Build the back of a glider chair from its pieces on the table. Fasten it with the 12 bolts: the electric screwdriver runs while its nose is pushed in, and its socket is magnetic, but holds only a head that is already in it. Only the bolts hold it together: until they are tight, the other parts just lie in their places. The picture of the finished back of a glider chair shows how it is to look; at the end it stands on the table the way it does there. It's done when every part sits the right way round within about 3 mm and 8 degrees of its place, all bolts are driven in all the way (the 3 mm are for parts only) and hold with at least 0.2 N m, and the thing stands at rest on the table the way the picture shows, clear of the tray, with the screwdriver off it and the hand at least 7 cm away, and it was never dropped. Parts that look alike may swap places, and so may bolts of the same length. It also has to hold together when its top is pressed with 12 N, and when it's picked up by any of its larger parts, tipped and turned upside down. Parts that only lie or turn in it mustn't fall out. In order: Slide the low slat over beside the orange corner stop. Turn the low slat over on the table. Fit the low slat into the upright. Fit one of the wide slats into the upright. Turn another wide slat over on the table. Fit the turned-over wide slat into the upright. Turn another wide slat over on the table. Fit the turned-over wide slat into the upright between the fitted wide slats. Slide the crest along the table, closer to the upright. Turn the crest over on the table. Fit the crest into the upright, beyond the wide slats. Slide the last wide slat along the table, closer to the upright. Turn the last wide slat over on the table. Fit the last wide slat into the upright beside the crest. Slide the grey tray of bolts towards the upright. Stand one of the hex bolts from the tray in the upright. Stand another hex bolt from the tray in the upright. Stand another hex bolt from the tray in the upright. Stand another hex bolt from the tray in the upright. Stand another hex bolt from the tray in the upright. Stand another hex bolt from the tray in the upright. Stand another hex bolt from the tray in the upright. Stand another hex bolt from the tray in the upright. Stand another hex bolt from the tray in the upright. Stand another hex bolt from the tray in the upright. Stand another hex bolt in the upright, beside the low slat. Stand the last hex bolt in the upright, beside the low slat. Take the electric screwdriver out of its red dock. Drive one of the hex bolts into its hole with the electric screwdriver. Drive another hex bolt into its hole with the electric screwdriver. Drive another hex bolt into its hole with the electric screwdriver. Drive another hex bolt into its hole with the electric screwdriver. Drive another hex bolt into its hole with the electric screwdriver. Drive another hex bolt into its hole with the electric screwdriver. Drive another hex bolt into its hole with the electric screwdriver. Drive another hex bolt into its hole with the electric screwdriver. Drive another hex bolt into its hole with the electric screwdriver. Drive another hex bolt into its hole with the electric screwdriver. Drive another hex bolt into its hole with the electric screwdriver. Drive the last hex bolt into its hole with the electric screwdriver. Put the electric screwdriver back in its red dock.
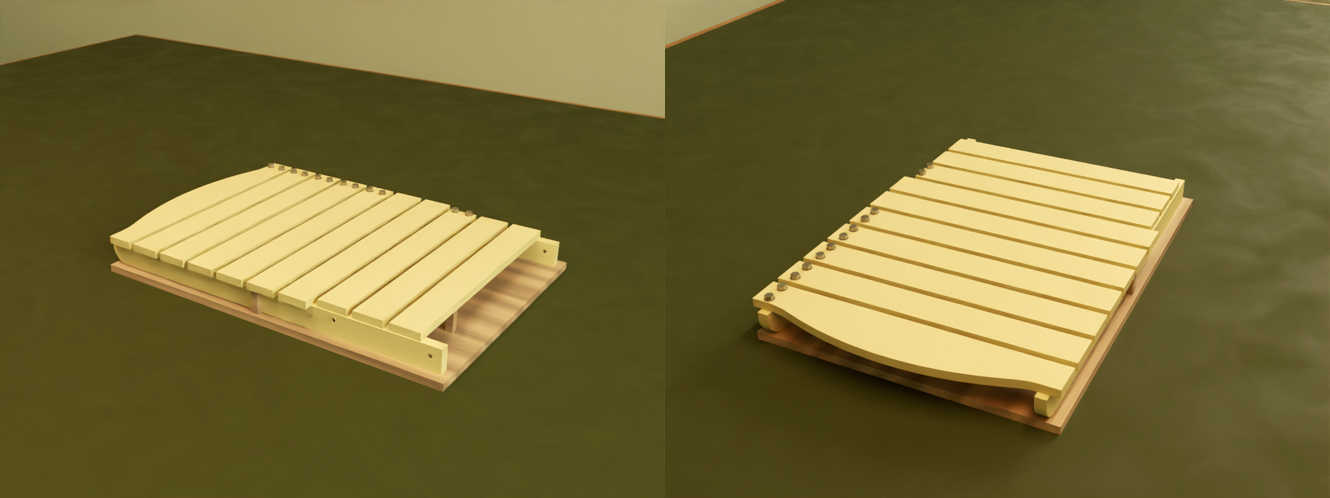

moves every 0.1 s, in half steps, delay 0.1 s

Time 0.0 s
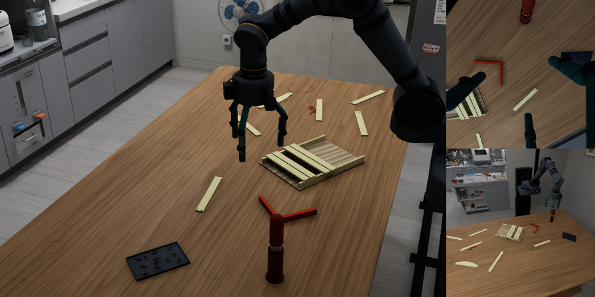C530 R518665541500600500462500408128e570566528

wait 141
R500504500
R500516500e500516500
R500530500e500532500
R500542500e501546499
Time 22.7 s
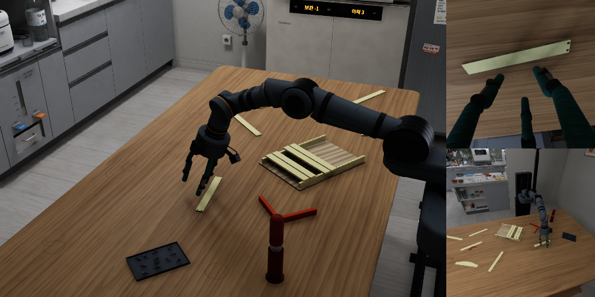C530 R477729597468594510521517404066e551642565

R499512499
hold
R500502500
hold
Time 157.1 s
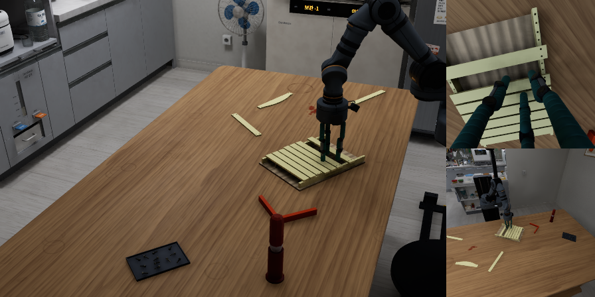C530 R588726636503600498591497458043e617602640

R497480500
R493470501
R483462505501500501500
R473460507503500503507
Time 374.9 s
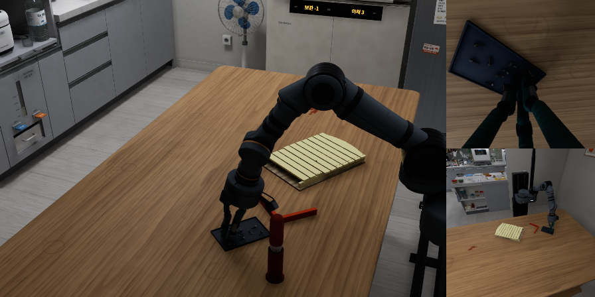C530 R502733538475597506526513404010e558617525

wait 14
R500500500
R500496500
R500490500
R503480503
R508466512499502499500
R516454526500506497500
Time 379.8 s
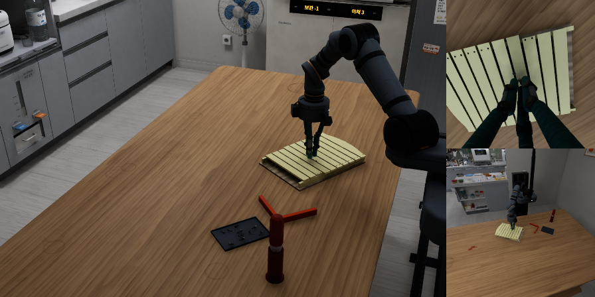C530 R571722633501600499457499410010e591612592

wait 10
R501502501
R504504504
R507506507
R507506507
R505508506
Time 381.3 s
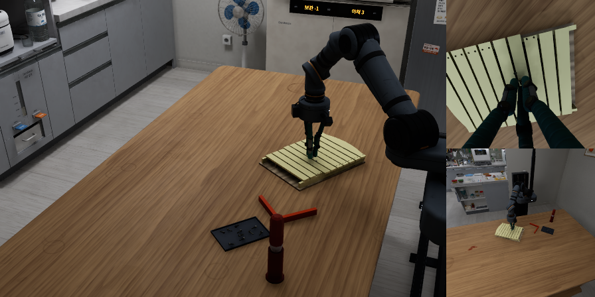C530 R572723634501600499457499410010e591613593

R504508504
R503508503
R501506501
R501506501
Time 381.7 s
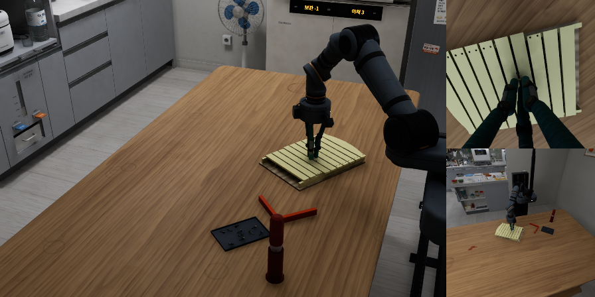C530 R573725635501600499457499410010e592614594

R500506500
R500504500
hold
R500502500
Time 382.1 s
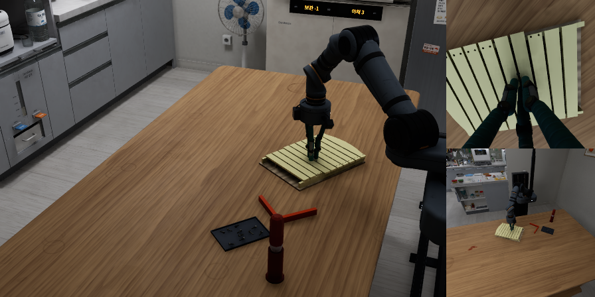C530 R573726635501600499457499410010e591615594

R500502500497500500504
hold
R500500500500500500500
hold
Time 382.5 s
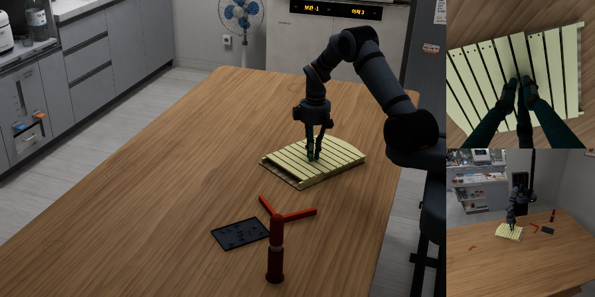C530 R573726635501600498457498410014e591615595

hold
hold
hold
hold
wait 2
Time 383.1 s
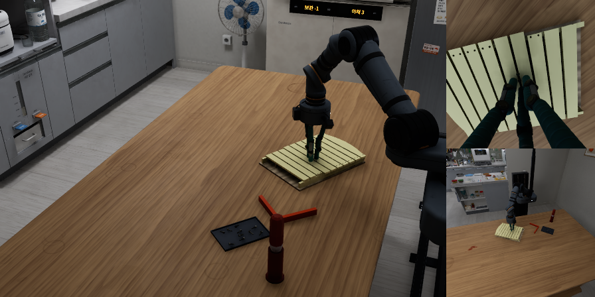C530 R573726635501600498457499410014e591615595

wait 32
R500498500
R500494500
R500488497500498500500
R497482491500496500500
R485478476501490501500
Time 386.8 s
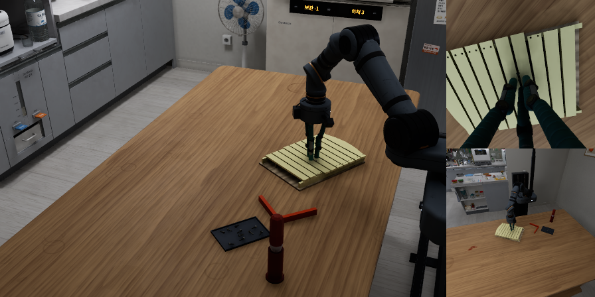C530 R573724634501600498458499409014e592614594

R470478457503480503500e489480453
R458486438506472503500
R450492426506466503500
R446496422504464504500
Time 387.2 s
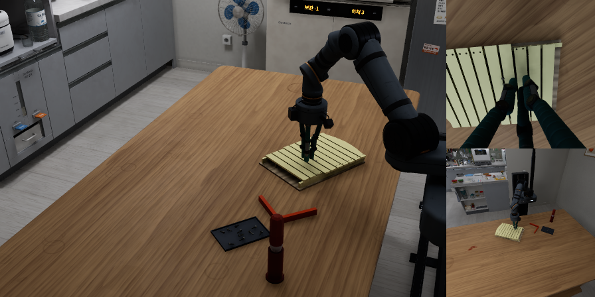C530 R566721624499600501474501404014e589610585

R447498421503462506500
R447500418504462507500
R447500415504462507500
R447500415501462507500
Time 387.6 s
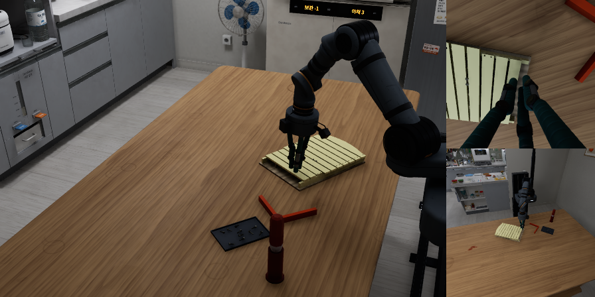C530 R554720606494600504502504400014e584605572

R449500417501462507500
R447498418501464507500
R444496418501464507500
R446494419500462508500
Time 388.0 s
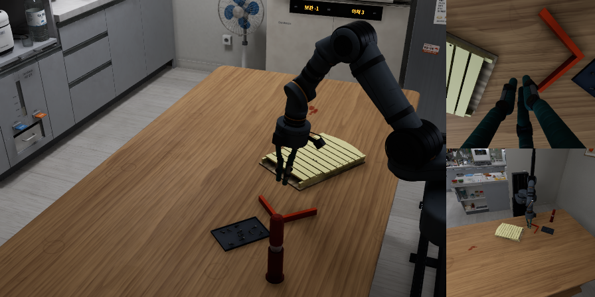C530 R543720588488599503529507404014e580602561

R448494419500462508500
R450494418500462508500
R447496415498462507500
R446498416497462508500
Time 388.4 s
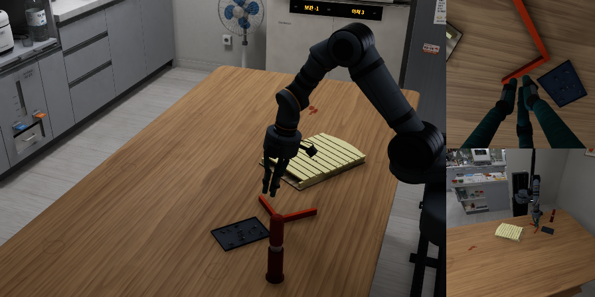C530 R532719570482598499554509417014e577601551

R447504418497464508500
R451514425497468508500
R455526435498470507500
R467530454497478506500
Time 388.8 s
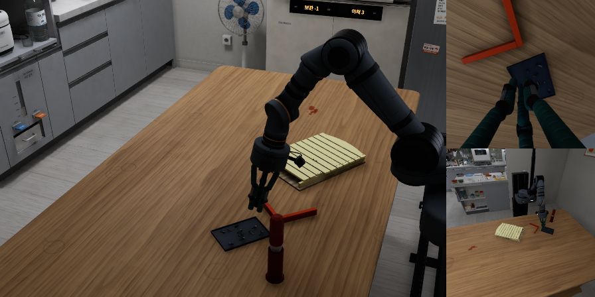C530 R521721553478597492573512433014e571603543

R480528470498486504500
R490518487
R496506496499498501500
hold
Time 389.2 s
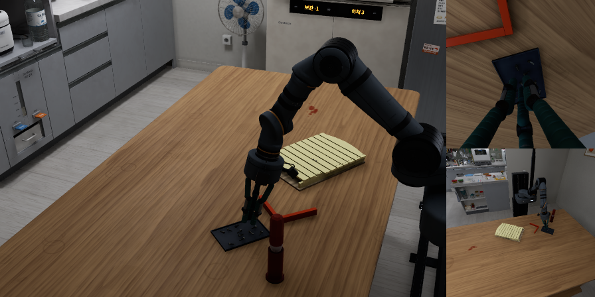C530 R517726548477597490579513440014e566607541

hold
hold
hold
hold
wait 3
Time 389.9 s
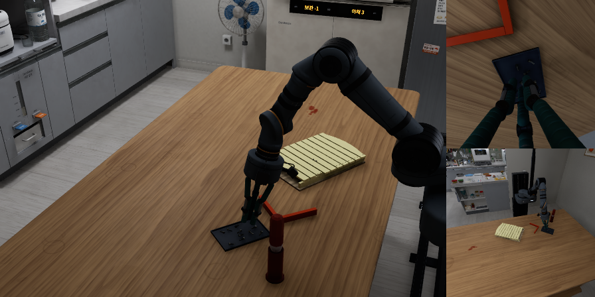C530 R517726548477597489579513440014e566607541

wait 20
R503502500
R504504502
R507508504
R513512507500502500500
R515516508e503510500
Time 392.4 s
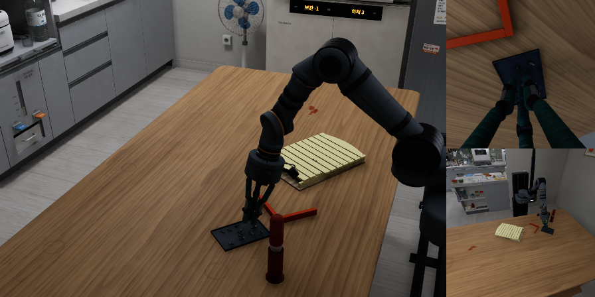C530 R518727548476597489579513440014e566607542

R515518505
R513518502
R508516503
R504512502
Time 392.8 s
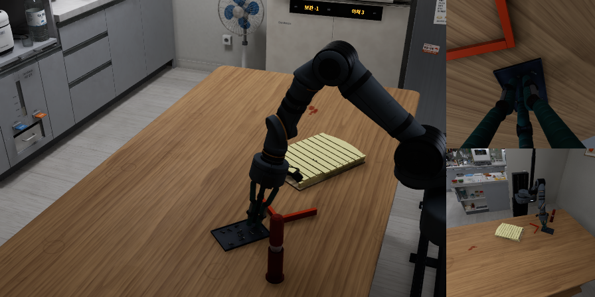C530 R521730549476597489579513440014e566609542

R500510500
R500506500
R500504500
hold
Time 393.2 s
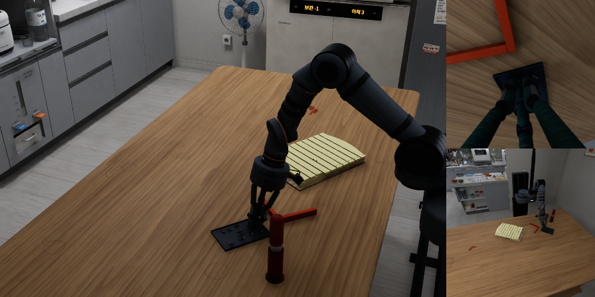C530 R521733550476597489579513440014e566611543

hold
R500502500500502500495
hold
R500500500500500500500
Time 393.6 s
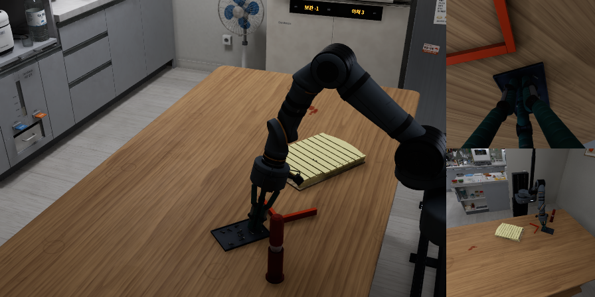C530 R521733550476597490578513439010e566611543

hold
hold
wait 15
R500498500
R499494501
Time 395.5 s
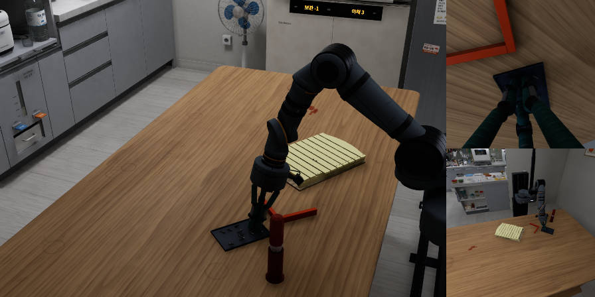C530 R521733550476597490578513439010e566611543

R500484503
R504474507501504499500
R511460520500510497500
R517450536500516497500
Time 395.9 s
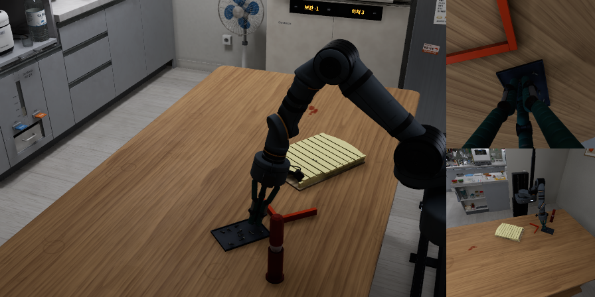C530 R522728551477597491577513438010e567608542

R528454556502524496500
R538464569502532493500
R543480578500536492500
R546494583500536492500
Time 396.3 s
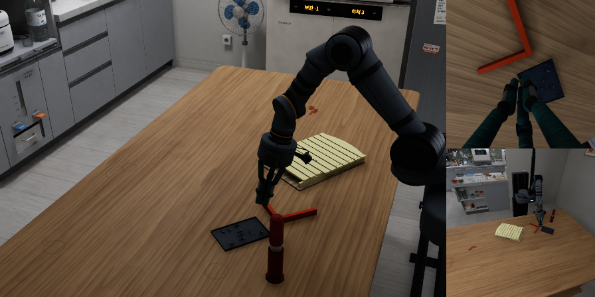C530 R528719563478598496564511424010e574601546

R546500586500538492500
R544502585500538492500
R544504582500536492500
R544504582500536492500
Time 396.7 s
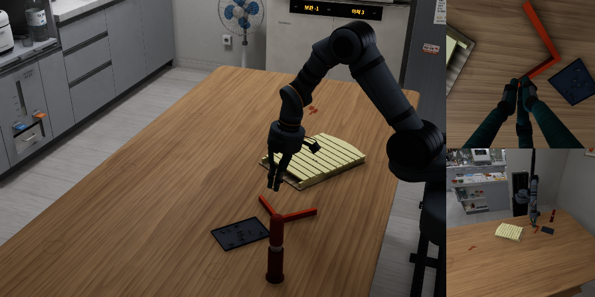C530 R538719582484599501541507409010e578601555

R546502583500538492500
R549502583499538493500
R550500582497536491500
R549500581497536491500
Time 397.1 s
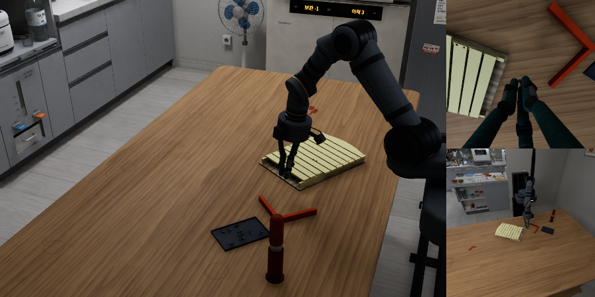C530 R548720599490599503514504401010e581603565

R547502579497538494500
R546504578497538494500
R546504578496536493500
R544502579496536493500
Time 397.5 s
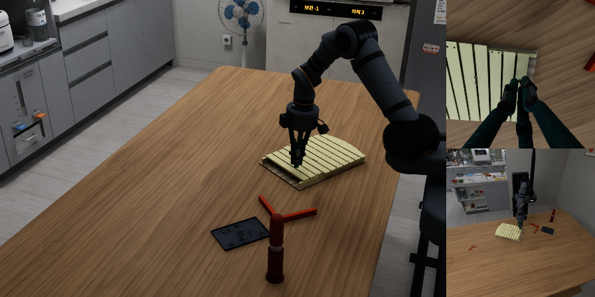C530 R558720617496600502486501401010e585606577

R542506576497534494500
R539510570497532497500
R530512555497524497500
R520510536499516499500
